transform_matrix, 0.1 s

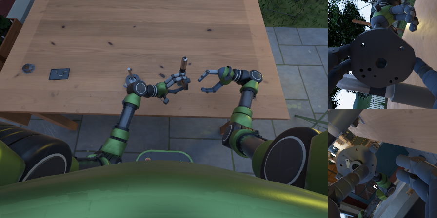R 503 -184 120, -23 89 -38, -58 -44 -68, 37, tips 0 -28 146, 12 27 146, -12 27 146. L 498 -82 143, 35 -93 8, -5 -11 -99, 78, tips 0 49 145, 12 -47 146, -12 -47 147. Base. Camera 90 1 825, 36 1 -93, 3 -100 0
right matrix: 0.780 -0.580 -0.234 0.503 -0.062 -0.443 0.894 -0.184 -0.623 -0.683 -0.382 0.120; gripper: 0.037; thumb: 0.000 -0.028 0.146; index: 0.012 0.027 0.146; middle: -0.012 0.027 0.146
left matrix: -0.936 -0.051 0.349 0.498 -0.343 -0.107 -0.933 -0.082 0.085 -0.993 0.083 0.143; gripper: 0.078; thumb: 0.000 0.049 0.145; index: 0.012 -0.047 0.146; middle: -0.012 -0.047 0.147
base: 0.000 0.000 0.000

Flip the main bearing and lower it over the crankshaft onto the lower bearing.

right matrix: 0.586 -0.783 -0.208 0.503 -0.003 -0.259 0.966 -0.193 -0.810 -0.565 -0.154 0.134; gripper: 0.038; thumb: 0.000 -0.028 0.145
left matrix: -0.977 0.086 0.194 0.490 -0.197 -0.021 -0.980 -0.112 -0.080 -0.996 0.038 0.140; gripper: 0.064; thumb: 0.000 0.015 0.139; index: 0.012 -0.020 0.143; middle: -0.012 -0.021 0.144
